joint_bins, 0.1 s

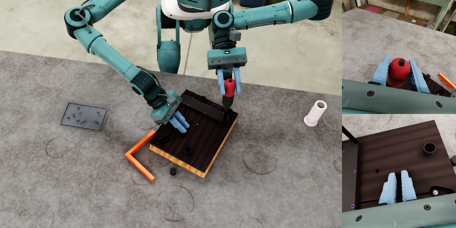R joints 86 50 -98 94 -81 35 -18, 569 -135 826, 40 59 -70, 83 -56 1, 11. L joints 104 15 -96 104 -145 86 89, 568 -4 1015, 92 0 -39, -3 -100 -8, 34. Torso joints 272. Base. Camera 1154 -239 1830, -54 6 -84, 10 100 0

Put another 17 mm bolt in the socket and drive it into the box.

128 128 128 128 128 128 128 26 128 128 128 128 128 128 128 23 128 128 128 128
